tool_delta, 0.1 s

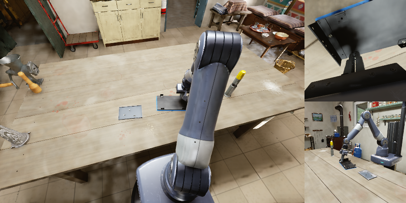R 204 653 575, 0 96 28, -100 0 -1, 6. Base. Camera 689, 0 78 62, 100 0 0

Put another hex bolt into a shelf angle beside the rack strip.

R502500503500500500494 B500500500
